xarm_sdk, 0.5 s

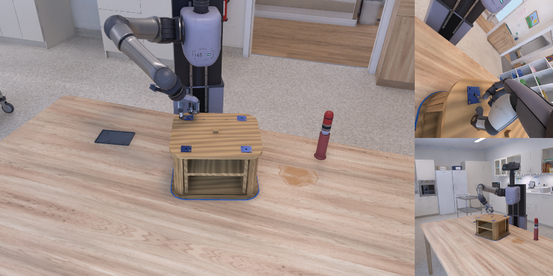R 463 -94 199, 12 2 -99, -55 83 -4, 10, tips 14 23 90, 15 55 91, 6 36 62, -9 34 55. Base. Camera 1649 -189 912, -82 11 -56, 13 99 1
arm.set_servo_cartesian([463.2, -93.9, 198.5, -177.4, 6.3, -146.0])
arm.set_gripper_position(103)
arm.move_thumb(14.4, 23.4, 89.8)
arm.move_index(14.8, 55.3, 91.3)
arm.move_middle(5.6, 36.3, 61.9)
arm.move_ring(-8.8, 33.9, 55.2)
base.move(0.0, 0.0, 0.0)

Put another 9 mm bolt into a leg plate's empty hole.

arm.set_servo_cartesian([471.8, -93.9, 199.8, -176.1, 9.9, -145.5])
arm.set_gripper_position(107)
arm.move_thumb(14.5, 23.1, 89.9)
arm.move_index(14.8, 54.6, 91.3)
arm.move_middle(5.6, 36.3, 62.0)
arm.move_ring(-8.8, 33.9, 55.3)
base.move(0.0, -0.1, 0.0)
